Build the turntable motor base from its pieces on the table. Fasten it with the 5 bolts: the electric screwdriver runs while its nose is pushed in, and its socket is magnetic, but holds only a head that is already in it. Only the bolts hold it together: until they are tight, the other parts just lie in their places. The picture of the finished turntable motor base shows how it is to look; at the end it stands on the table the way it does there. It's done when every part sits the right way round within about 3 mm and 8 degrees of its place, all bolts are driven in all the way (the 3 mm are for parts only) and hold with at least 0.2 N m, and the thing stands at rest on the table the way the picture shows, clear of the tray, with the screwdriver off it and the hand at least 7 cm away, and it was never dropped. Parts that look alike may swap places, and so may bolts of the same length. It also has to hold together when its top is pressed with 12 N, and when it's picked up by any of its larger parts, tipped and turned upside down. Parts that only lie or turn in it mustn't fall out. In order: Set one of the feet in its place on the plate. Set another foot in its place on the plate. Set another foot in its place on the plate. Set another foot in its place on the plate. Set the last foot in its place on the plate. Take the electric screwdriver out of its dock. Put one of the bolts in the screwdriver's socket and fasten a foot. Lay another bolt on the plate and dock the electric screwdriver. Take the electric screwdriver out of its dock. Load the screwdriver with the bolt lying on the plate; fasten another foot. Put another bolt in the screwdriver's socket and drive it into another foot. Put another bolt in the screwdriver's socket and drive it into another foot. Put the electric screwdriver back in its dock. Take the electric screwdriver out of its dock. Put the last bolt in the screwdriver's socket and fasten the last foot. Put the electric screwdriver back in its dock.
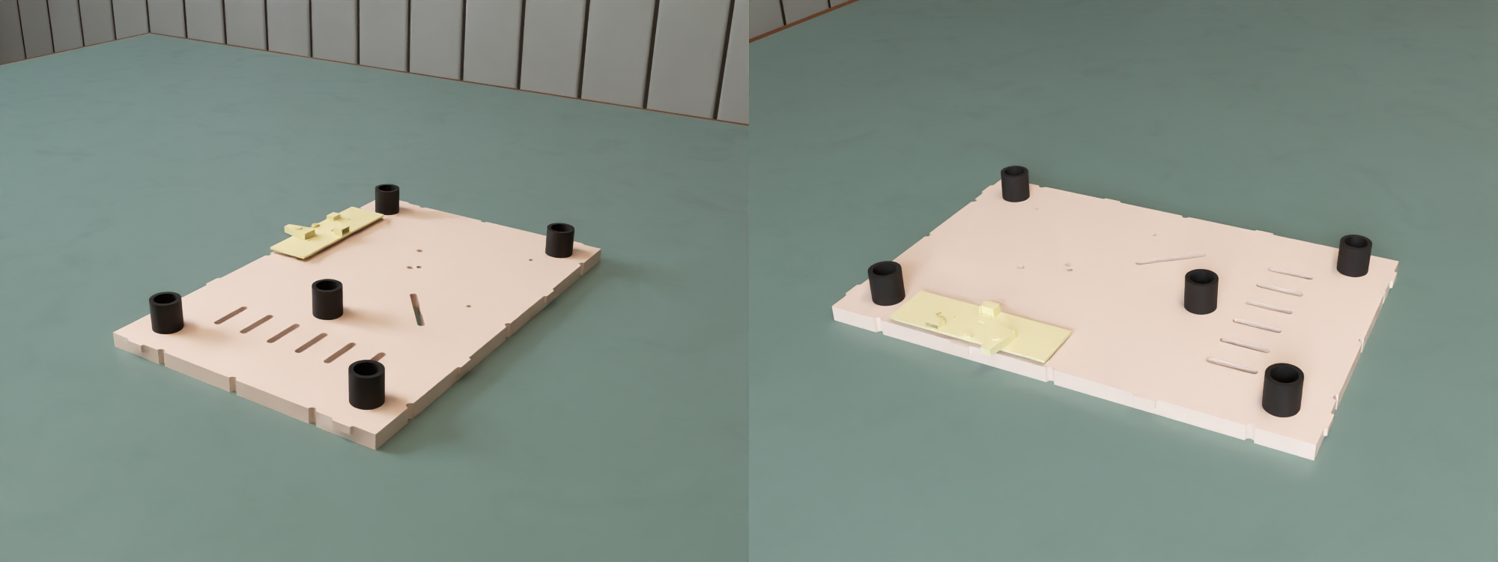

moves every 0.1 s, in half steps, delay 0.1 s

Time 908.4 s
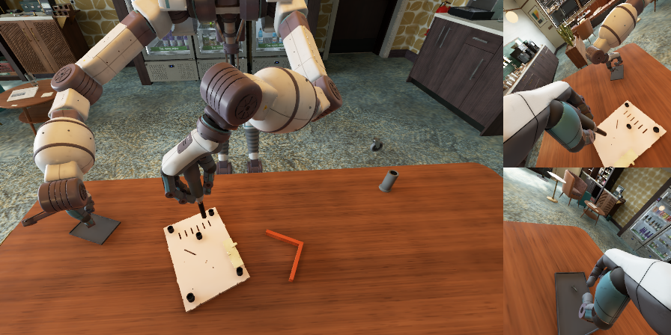C543 R354669367502600500441501581006t524539633i526577636m508554593e343583449 L466601338508600498595493531019t521463653i533423655m509426654e554587424

hold
Lt505468488
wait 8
Li497526489
hold
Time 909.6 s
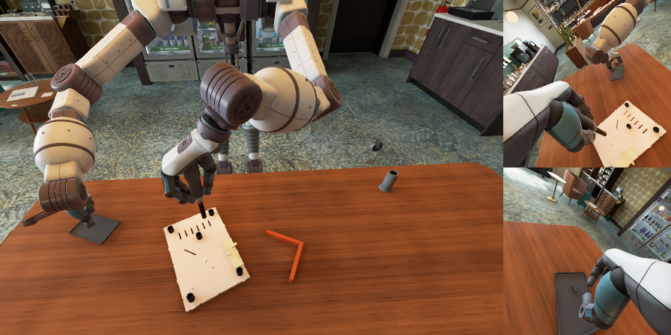C543 R354669367502600500441501581006t524539633i526577636m508554593e343583449 L466601338508600498595493531019t521463653i533423655m509425654e554587424

hold
Lm499512495
Lt507468488
hold
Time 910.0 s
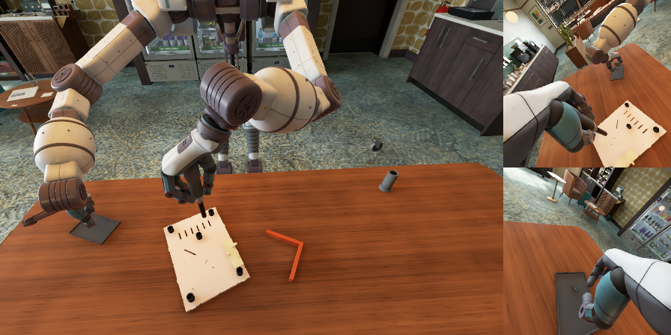C543 R354669367502600500441501581006t524539633i526577636m508554593e343583449 L466601338508600498595493531018t520463652i536424654m510425654e554587424

hold
Li493525489
Lt507468488
hold
